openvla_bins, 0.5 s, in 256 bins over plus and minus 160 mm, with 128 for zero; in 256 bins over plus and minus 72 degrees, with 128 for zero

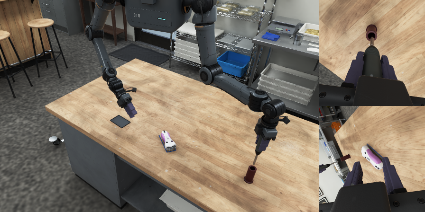R -155 49 1504, 52 84 -15, -39 39 83, 40. L 465 179 1166, -2 80 59, -6 -59 80, 32. Base. Camera 1077, 2 -81 -59

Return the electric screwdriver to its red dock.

128 128 128 128 128 128 109 129 168 154 128 128 128 59 128 128 128
